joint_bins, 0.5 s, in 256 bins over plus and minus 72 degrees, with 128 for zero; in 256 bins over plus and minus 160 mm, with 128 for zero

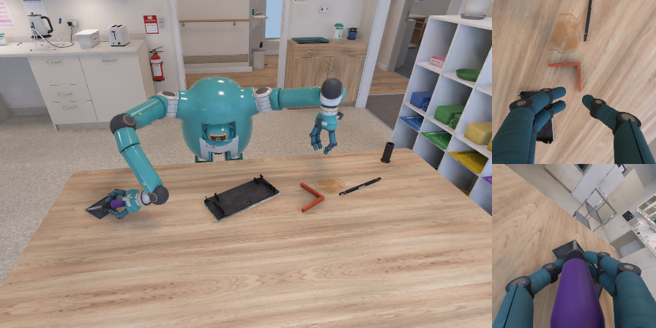R joints 121 55 -125 81 83 -109 -160, 504 -449 815, -32 -87 -38, -74 -2 67, 24, tips 0 -21 144, 12 21 146, -12 20 145. L joints 113 86 -56 86 -79 113 54, 522 379 1022, 0 0 -100, 91 41 0, 24, tips 0 21 145, 12 -20 147, -12 -20 147. Torso joints 361. Base. Camera 1442 -44 1586, -83 12 -55, 14 99 0

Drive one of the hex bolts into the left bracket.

127 128 130 127 126 127 157 20 128 128 128 128 128 128 128 128 128 128 128 128 128 128 128 128 49 128 128 128 128 128 128 128 128 128 128 128 128 128
